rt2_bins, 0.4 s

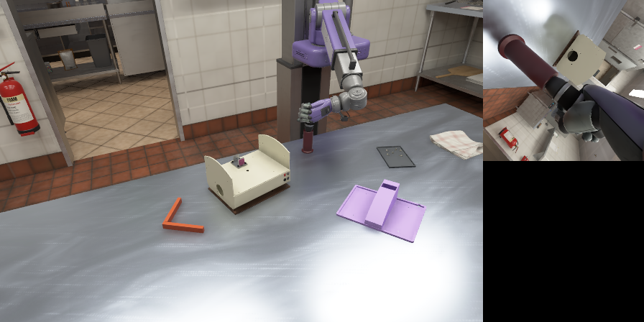R 461 -392 155, -84 -52 -12, 54 -82 -20, 0, tips 35 63 102, 19 34 79, 6 29 75, -8 26 71, -19 29 68. Base. Camera 1527 -990 711, -80 26 -53, 35 93 -6

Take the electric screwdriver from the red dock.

0 128 128 139 128 128 128 255 127 131 126 128 127 124 128 128 127 128 128 126 128 128 127 128 128 128
